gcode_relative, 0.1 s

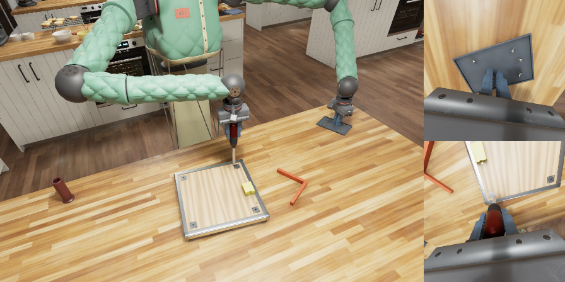R 669 -31 201, 0 0 -100, -17 -99 0, 32. L 599 580 15, 0 0 -100, -99 11 0, 9. Base. Camera 1390 -357 821, -74 24 -63, 36 93 -7

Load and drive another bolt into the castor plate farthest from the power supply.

T1 G91 G1 X0.0 Y0.0 Z0.0 A0.0 B0.0 C0.0 S0.3
T2 G91 G1 X0.5 Y-0.5 Z-0.1 A0.0 B0.0 C0.0 S6.0
